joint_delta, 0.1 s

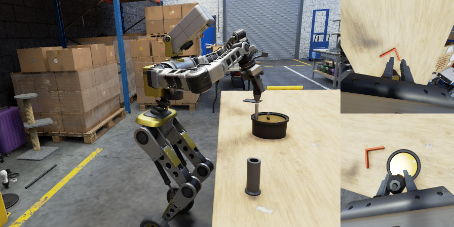R joints 92 31 -71 103 -100 84 -149, 489 -40 221, 37 32 -87, 64 -77 0, 34. L joints 105 72 -71 120 -88 100 -41, 407 299 274, 43 0 -90, 90 0 43, 19. Torso joints 302. Base. Camera 649 -1258 467, -44 85 -28, 89 45 -6

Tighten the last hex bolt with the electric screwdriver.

R500498497496503506498490 L500499500499500500500500 B500500500
